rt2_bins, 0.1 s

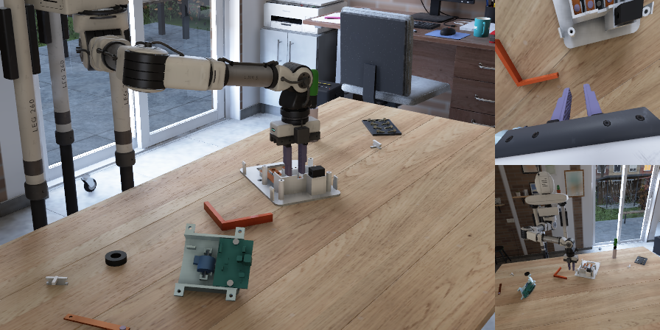R 722 153 128, 4 -2 -100, 49 87 0, 24. Base. Camera 1607 -1172 779, -57 73 -37, 79 61 0

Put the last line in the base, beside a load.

0 128 128 128 128 128 128 199 135 122 128
